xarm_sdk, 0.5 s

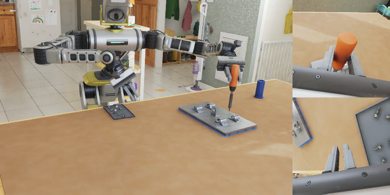R 490 -22 828, 25 51 -82, -1 -85 -53, 12. L 711 329 954, 86 -31 -41, -34 -94 0, 30. Base. Camera 1709 -435 1285, -88 34 -34, 34 94 4
right.set_servo_cartesian([490.1, -21.9, 827.9, -147.0, -11.9, -8.5])
right.set_gripper_position(90)
left.set_servo_cartesian([711.4, 328.8, 953.6, 179.8, -66.0, -19.4])
left.set_gripper_position(229)
base.move(0.0, 0.0, 0.0)

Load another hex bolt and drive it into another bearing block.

right.set_servo_cartesian([476.7, -51.2, 818.6, -164.0, 1.9, -32.8])
left.set_servo_cartesian([720.6, 339.7, 932.0, 179.7, -66.1, -19.8])
left.set_gripper_position(152)
